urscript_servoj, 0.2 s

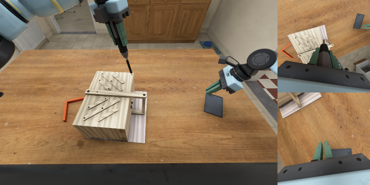R joints 111 65 -99 93 110 -63 129, 520 -338 156, 9 42 -90, 96 -29 -4, 7. L joints 122 15 -75 65 -78 101 21, 573 63 373, -5 -22 -98, -52 -82 21, 29. Torso joints 439. Base. Camera 172 -1 584, 62 0 -78, -1 -100 0
servoj([1.9356, 1.1377, -1.7299, 1.6262, 1.9158, -1.1028, 2.2481]) # right
rq_move(238) # right
servoj([2.1361, 0.2692, -1.3174, 1.1289, -1.3685, 1.7668, 0.3695]) # left
rq_move(187) # left
set_torso([0.439])
set_base([0.000, 0.000, 0.0000])

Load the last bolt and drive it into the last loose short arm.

servoj([1.9144, 1.0601, -1.7573, 1.4621, 1.8369, -1.1530, 2.2289]) # right
rq_move(235) # right
servoj([2.1797, 0.2420, -1.3822, 0.9888, -1.4443, 1.8318, 0.2399]) # left
rq_move(255) # left
